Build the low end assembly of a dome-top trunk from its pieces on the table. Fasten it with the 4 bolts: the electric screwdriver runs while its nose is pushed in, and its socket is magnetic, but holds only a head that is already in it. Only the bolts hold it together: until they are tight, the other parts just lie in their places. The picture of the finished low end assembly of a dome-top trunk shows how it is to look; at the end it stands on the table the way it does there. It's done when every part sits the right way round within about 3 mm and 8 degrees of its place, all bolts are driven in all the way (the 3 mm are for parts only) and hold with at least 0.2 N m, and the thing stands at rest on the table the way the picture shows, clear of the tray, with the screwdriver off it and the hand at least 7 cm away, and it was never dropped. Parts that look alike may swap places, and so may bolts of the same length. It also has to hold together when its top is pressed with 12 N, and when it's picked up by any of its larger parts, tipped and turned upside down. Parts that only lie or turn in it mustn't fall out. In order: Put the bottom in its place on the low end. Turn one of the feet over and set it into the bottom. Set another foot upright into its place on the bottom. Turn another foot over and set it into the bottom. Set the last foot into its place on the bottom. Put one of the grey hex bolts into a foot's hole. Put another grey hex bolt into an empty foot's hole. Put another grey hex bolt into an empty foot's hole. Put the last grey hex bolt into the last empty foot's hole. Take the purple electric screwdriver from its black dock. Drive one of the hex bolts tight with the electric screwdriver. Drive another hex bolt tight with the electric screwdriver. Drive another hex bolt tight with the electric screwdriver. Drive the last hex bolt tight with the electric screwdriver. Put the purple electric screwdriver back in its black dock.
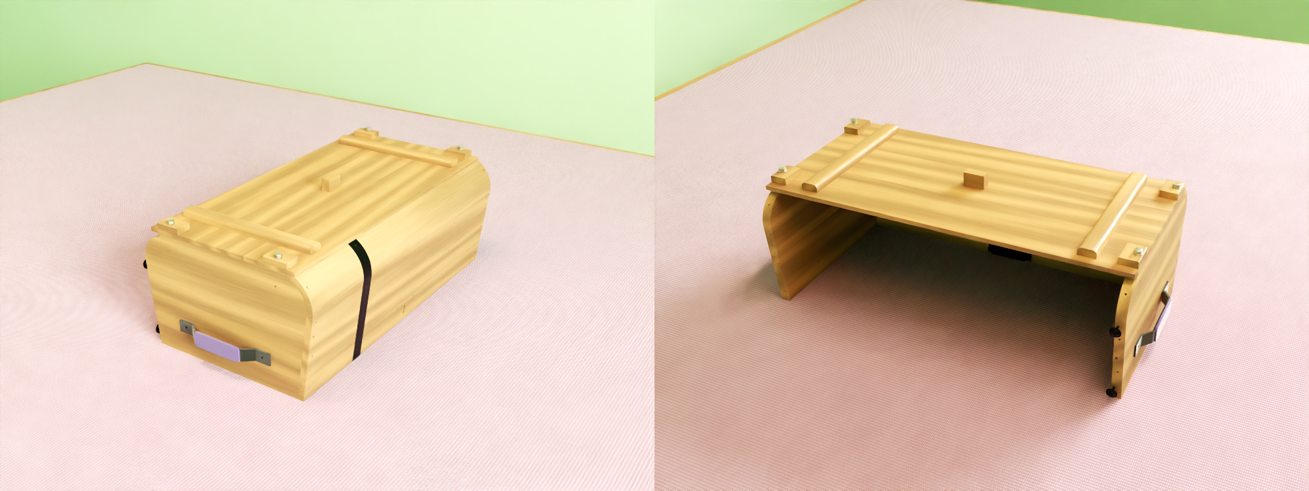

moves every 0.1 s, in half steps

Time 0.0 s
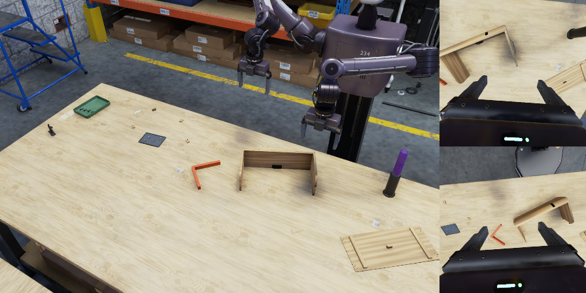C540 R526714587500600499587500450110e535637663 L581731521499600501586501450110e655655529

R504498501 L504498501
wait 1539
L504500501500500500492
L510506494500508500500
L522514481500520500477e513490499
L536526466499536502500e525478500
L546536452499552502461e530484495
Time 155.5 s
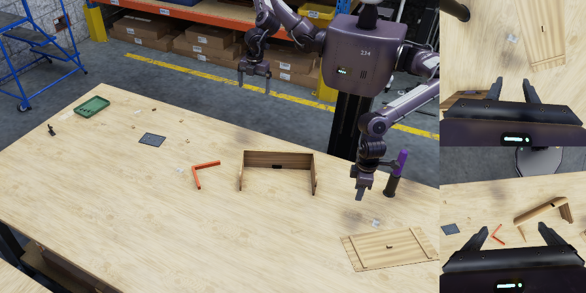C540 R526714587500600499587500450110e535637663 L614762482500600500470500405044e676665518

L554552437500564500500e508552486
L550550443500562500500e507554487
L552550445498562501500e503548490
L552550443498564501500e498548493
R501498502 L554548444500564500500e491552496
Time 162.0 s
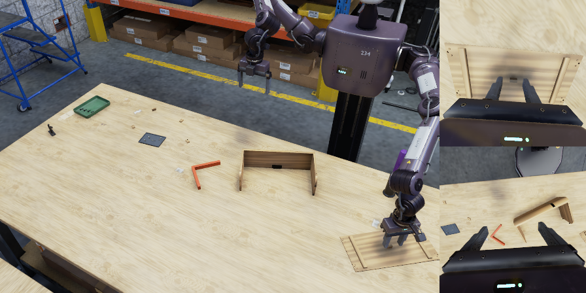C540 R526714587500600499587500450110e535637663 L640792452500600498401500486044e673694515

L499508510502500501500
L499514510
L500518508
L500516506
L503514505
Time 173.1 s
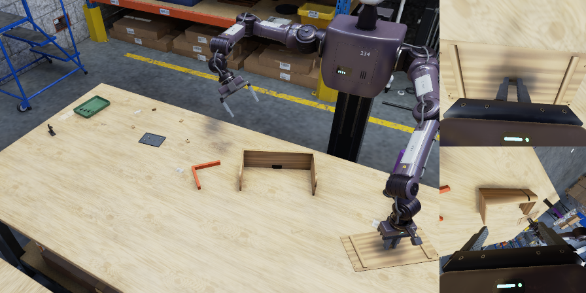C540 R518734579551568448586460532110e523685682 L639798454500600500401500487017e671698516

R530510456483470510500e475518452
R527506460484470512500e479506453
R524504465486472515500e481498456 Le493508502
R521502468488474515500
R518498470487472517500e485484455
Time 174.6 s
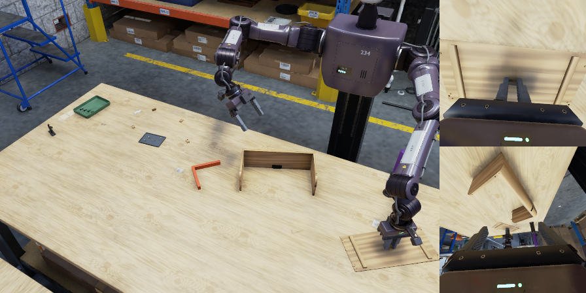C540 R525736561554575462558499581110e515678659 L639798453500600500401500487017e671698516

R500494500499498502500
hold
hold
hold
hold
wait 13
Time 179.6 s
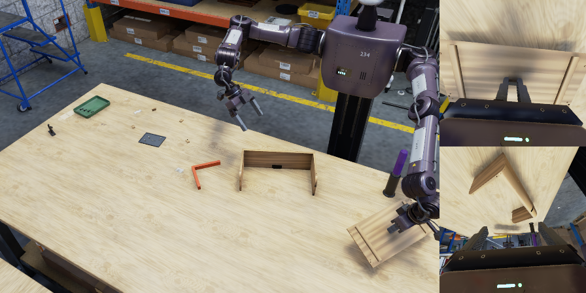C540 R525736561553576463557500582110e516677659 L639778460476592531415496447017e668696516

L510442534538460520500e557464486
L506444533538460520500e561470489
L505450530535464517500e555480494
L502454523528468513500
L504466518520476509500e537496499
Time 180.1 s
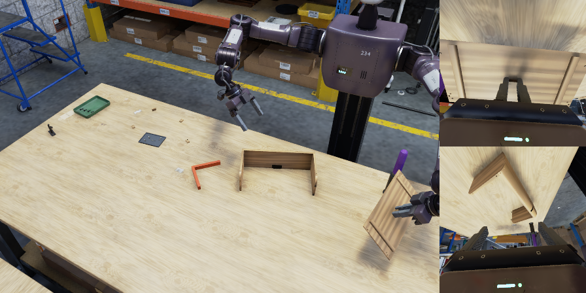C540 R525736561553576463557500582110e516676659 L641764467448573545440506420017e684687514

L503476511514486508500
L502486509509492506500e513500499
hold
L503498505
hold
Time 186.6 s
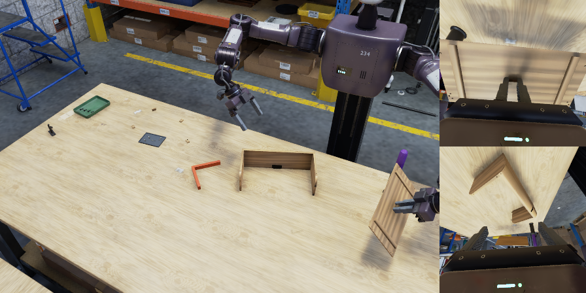C540 R524735561553576463557500582110e514676660 L640761469442567546446510417017e687686515

B497466501
B496456500
B496449500
B496444501
B496442501
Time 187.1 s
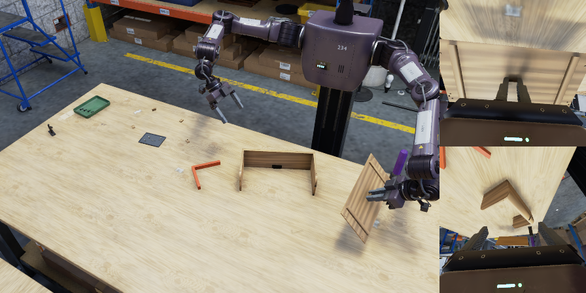C540 R503736576553576463557500582110e493676674 L619760483442567545446509417017e667686530

B495441501
B495443501
B496447501
B497453501
B497461501
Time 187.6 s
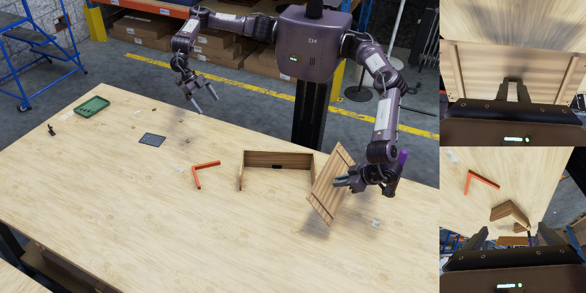C540 R477736593554576463556500583110e468676690 L594760501442568545446509416017e642686547

R507498498 B497471500
B498481500
hold
hold
hold
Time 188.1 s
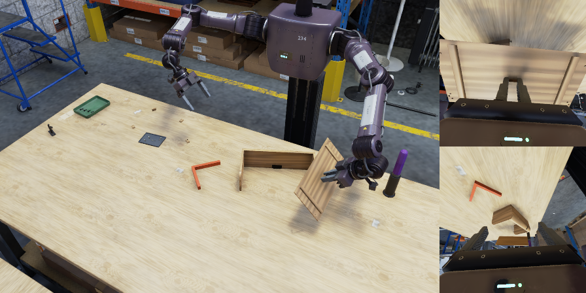C540 R471736598554576463556500583110e460676695 L587760506442567545446509416017e635687552

hold
hold
hold
hold
hold
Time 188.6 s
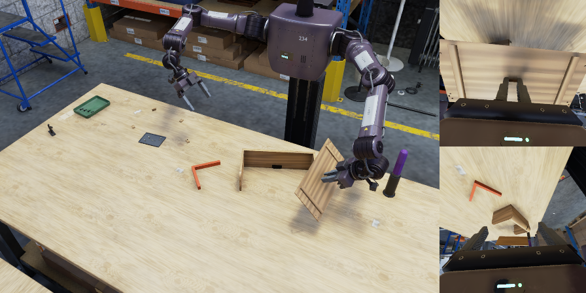C540 R471736598554576463556500583110e460676695 L587760506442567545446509416017e635686552

hold
hold
hold
hold
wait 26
L498492508498504499500
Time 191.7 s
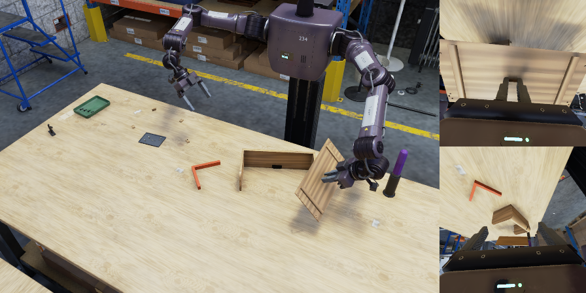C540 R471736597554576463556500583110e460676695 L587761506442567545446510416017e635686552

L492480516490512497500e506476502
L480468530483522494500
L469456548473534491500
L457456563468542489500e527446509
L446468571466544489500
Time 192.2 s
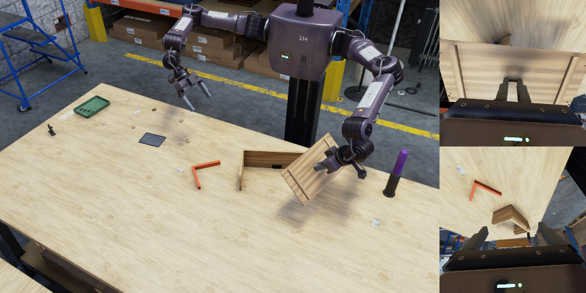C540 R471736597554576463556500583110e460676695 L581753513455578544430500428017e642675554

L440482573466544487500
L434492570466544487500
L432498569468546489500
L438508573468546489500e449470505
L444518570466544489500
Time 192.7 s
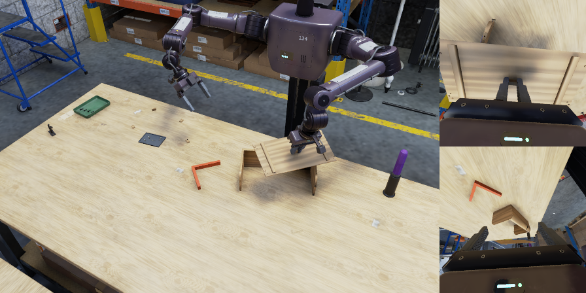C540 R471736597554576463556500583110e460676695 L563751532481594529406492466017e636666555

L447532567466544489500
L452542556468542489500
L462550542473536491500
L475548526479528493500
L491536512486518496500
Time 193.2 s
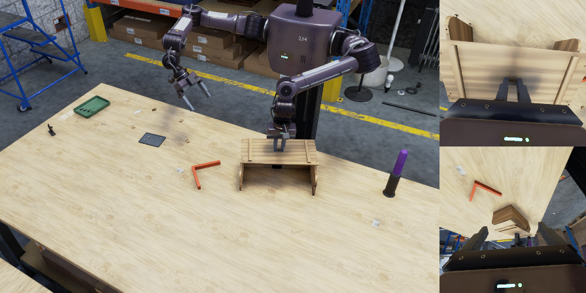C540 R470736598554576463556500583110e460677695 L549763548499600503400498508017e619665557

L501522502494508500500
hold
L504500501500500500500
hold
hold
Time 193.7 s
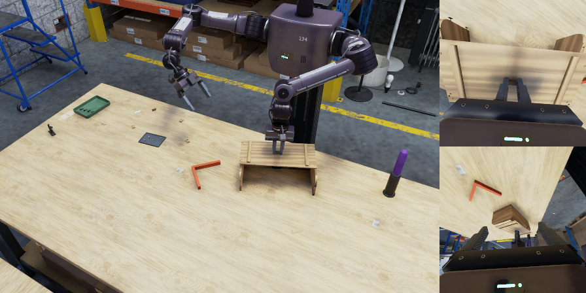C540 R471736597554576463556500583110e460677695 L549766548499600500401499511017e617666557

hold
hold
hold
hold
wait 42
L502498499
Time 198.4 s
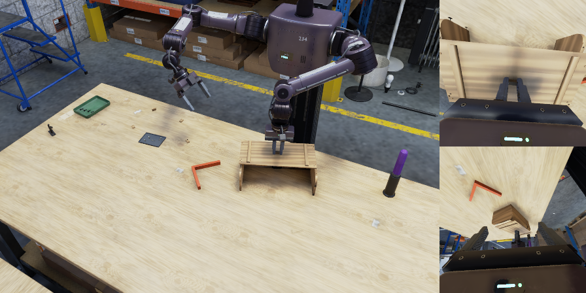C540 R471736598554576463556500583110e460677695 L549766548499600500401499511017e617666557

L503500490
L503502482499500498500
L504504476
L505504474
L505508481
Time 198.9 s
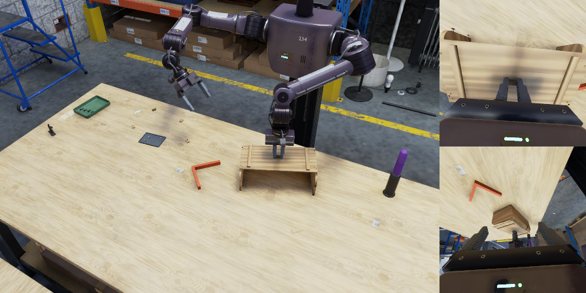C540 R470736598554576463556500583110e460677695 L549767543500600499401500511017e616667557

L505512487
L504508493
hold
L501498502
hold
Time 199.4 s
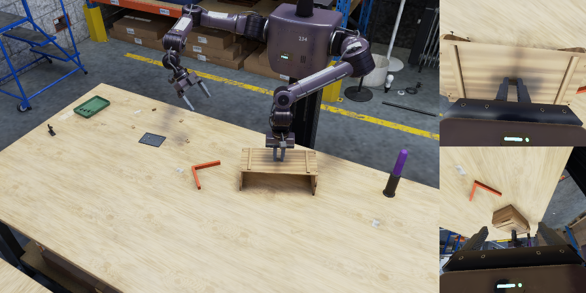C540 R471736598554576463556500583110e460677695 L549769541500600499401500511017e616668556

hold
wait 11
L502498499
L502500499
L502502501
L502504501
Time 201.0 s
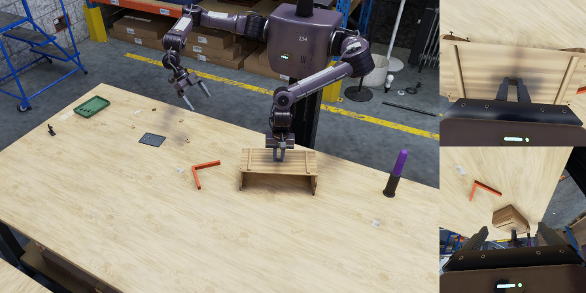C540 R471736598554576463556500583110e460677695 L549770541500600499401500511017e615668556

L504504501
L506504502
L506504502
L504504501
L504506501
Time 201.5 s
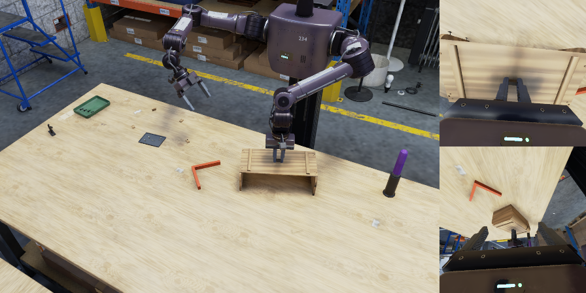C540 R471736598554576463556500583110e460677695 L549771541500600499401500511017e615669556

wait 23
L504504501
L504502501
L504500501500500500515
L504500501500500500513
hold
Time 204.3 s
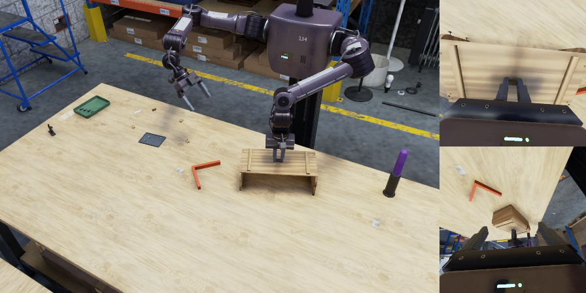C540 R471736598554576463556500583110e460677695 L549771541500600499401500511017e615669556

hold
hold
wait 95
R502500501499498502494 L503496503
R499506502493494511500 L501484502
R497516503484488521480 L504472501500498500500
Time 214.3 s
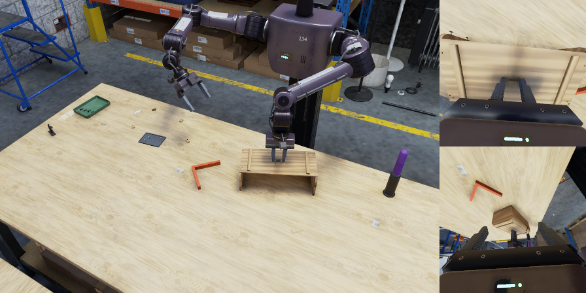C540 R470737598552577463554504584110e460677696 L549770541500600499401500511030e616668556

R492526506477482531500 L512464501505488503500
R489534510473476540475 L523460500513476507500
R490536508469474546500 L541456494520464511500
R490536506469474548484 L554452489525456515500
R488536505471476548500 L561454487527452517500
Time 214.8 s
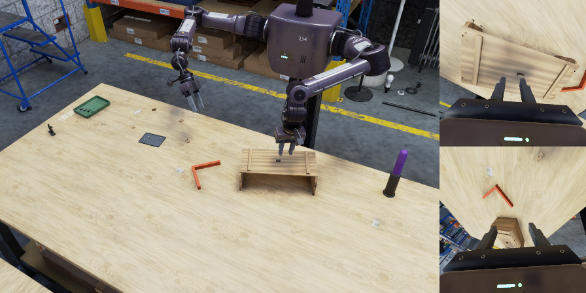C540 R467746599531582451526542587061e463683707 L557758540490599512402492484030e632667555

R486538505471478548482 L562458485527452515500
R484540506472478551500 L563460481525452515500
R482540506474480551488 L561462479525452515500
R484540506476484554500 L565464480527452515500
R483540508477486556500 L567462480527452515500
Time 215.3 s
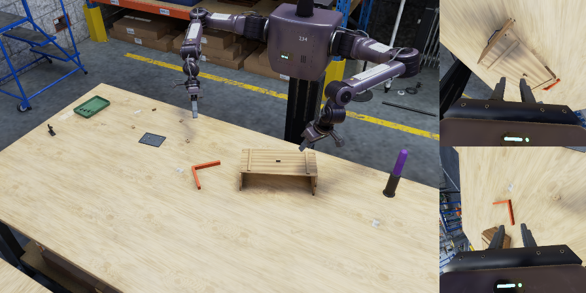C540 R462758600503576434482565574034e468691720 L574747534466591526421488439030e659672559

R483542508481490557500 L567462482525452515500
R480546507485494558500e502492507 L562462483525456515500
R477550508488500561500 L551464486522462512500
R476556512495506561500 L538470487516468508500
R475558516503512559500e464512433 L527480491513478507500
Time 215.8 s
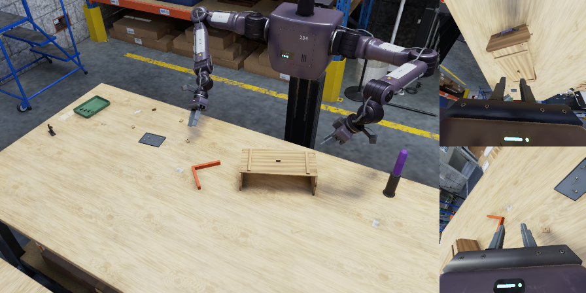C540 R455771602467559426445552566034e468690719 L589737529445579526453497412030e678678568

R474560520512518557500e462536409 L518486494509486506500e513504512
R476560521522524551500
R479570525531532547500e473576381 L502496501
R488562522531530531500
R492542516527524522500
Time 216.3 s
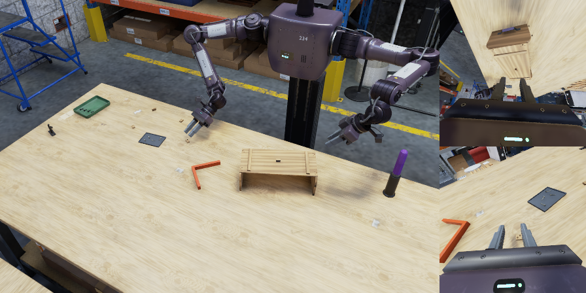C540 R449788608430551450448510585034e461703695 L592735527441577526458499409030e680678570

R499532510517514513500
R503524505507506504500
R501512502
hold
hold
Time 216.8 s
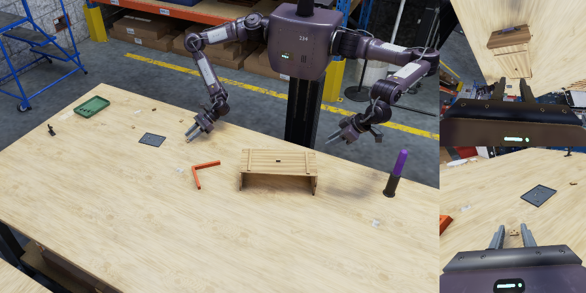C540 R448793609424551460453501588034e461708688 L592735527441577526458499409030e680678570

hold
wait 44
R499504504502500501500
R498510506501498502500
R498514506
R501514502500498500500
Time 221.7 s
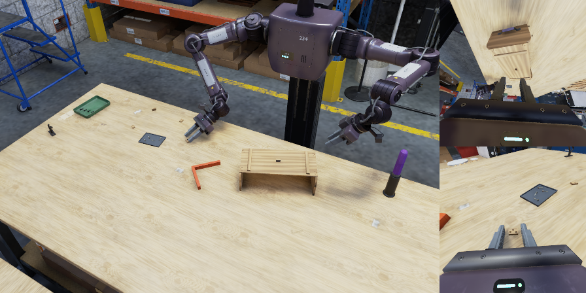C540 R448795610424550459453499588034e462708687 L592735527441577526458499409030e680678570

R501512502
hold
hold
R501498502500500500466
R501498502
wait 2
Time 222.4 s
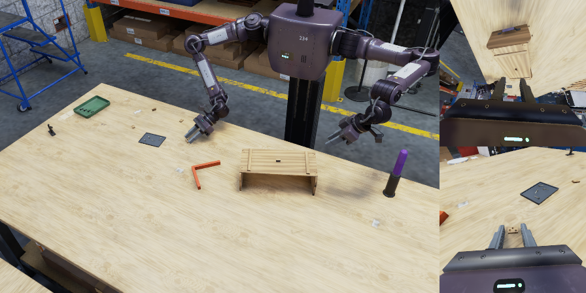C540 R448797610424550459452499588034e462709687 L592735527441577526458499409030e680678570

hold
hold
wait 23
R501498502
R501494502
R501490502499500498500
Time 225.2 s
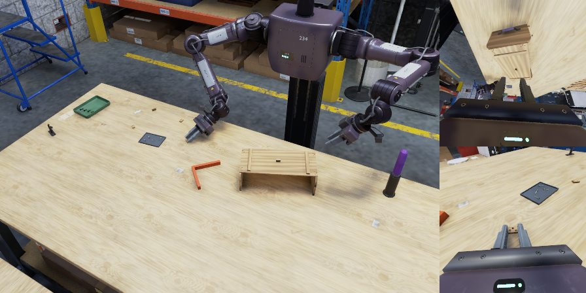C540 R448796610424551459452499588021e462709687 L592735527441577526458499409030e680678570

R501492502501504490500
R503494503503508480500 L501498504
R503494503503510474500
R503494505503510474500
R500496506503508474500
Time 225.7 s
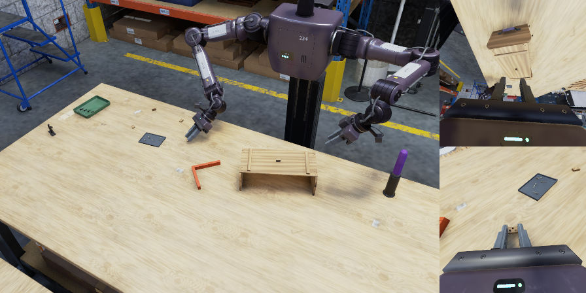C540 R449795610432564465459506591021e463706699 L592735528441577526458499409030e680678571

R500496506505508474500
R500496506506510470500
R497496505506514462500
R497498505507518456500
R497496505509520451500
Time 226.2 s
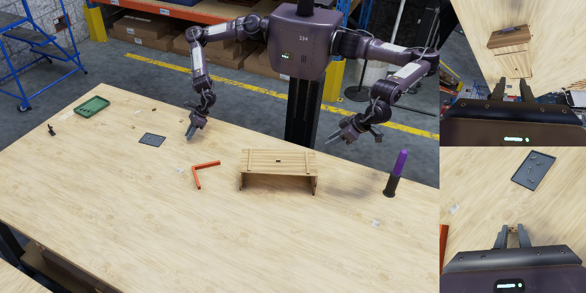C540 R448794611449582473470513595021e463706699 L592735527441577526458499409030e680678570

R498496501508520446500
R498498501507522442500
R497500503507522442500
R496500501507520442500
R496500499507520442500
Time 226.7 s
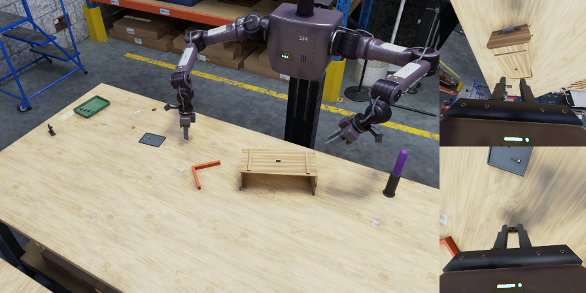C540 R447794611499599486500514599021e462708691 L592735528441577526458499409030e680678571

R498498499506520444500e497508433
R499500502508520446500e498496421
R500500500506518452500e499488415
R502502499504516462500e504480412
R500502500503512474500
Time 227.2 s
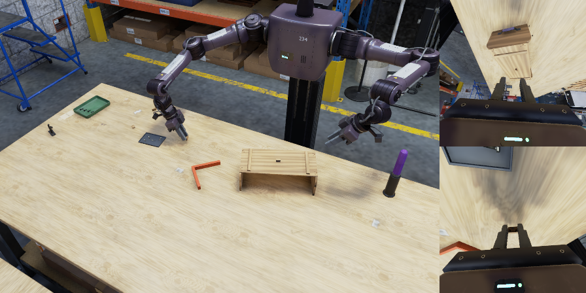C540 R447794611543589488522502597021e462707672 L592735527441577526458499409030e680678571

R499504502502506484500e509490440
R501506502
hold
hold
hold
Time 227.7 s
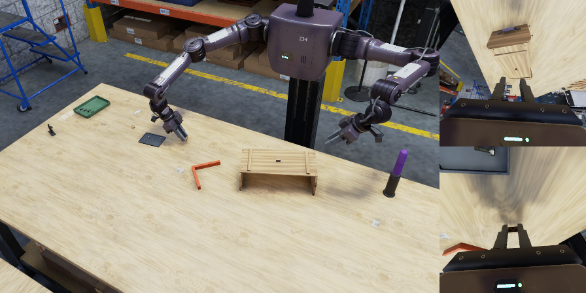C540 R447795611549586488525499597021e463705665 L592735528441577526458499409030e680679571

hold
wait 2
R503498503501502498500
hold
R503498503500500500500
hold
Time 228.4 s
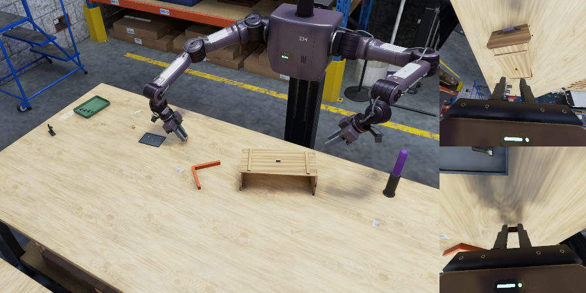C540 R447795611550586488525499597021e463705665 L592735528441577526458499409030e680679571

hold
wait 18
R502502501499500502500
R501506502501500504500
R501510502501500504500e501498496
R501512502
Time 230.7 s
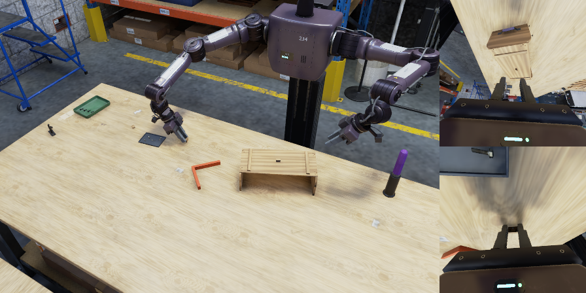C540 R446797611548587488525499597021e462705665 L592735528441577526458499409030e680679571

hold
hold
hold
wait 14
R502500501500500500515e501494488
R502500501500500500513
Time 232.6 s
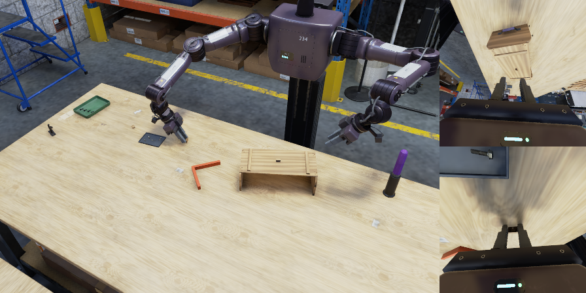C540 R446797611548587488525499597021e462705665 L592735528441577526458499409030e680679571

hold
hold
R501498502
hold
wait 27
R501496502
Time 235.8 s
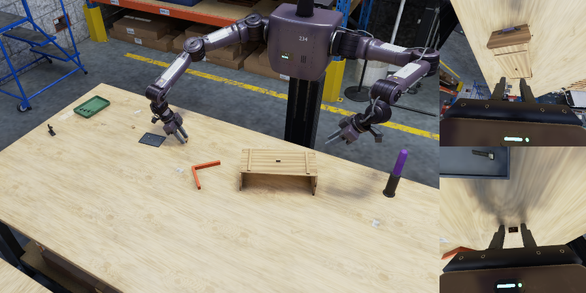C540 R446798611548587488525499597034e462704665 L592735528441577526458499409030e680679571

R501488502
R502480501499498502500
R501482502497486505500e498480491
R501488504496470509500
R503492505495456513500e500468477
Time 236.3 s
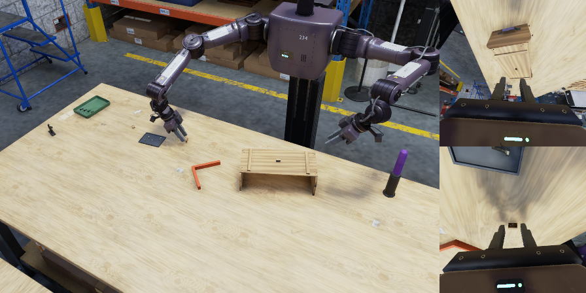C540 R446794611545589493510503600034e462700665 L592735528441577526458499409030e680678571

R503492505494448515500
R500488506494444515500
R500488506494440515500e503472480
R502490507494440515500
R503490505495440513500
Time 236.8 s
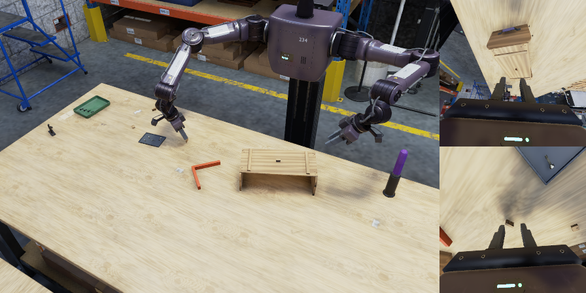C540 R446792612530595509455506589034e461692662 L592735527441577526458499409030e680680571

R503490505495440511500
R505492503497440512500
R506494502499440510500
R506494502499440510500
R506494502499440510500
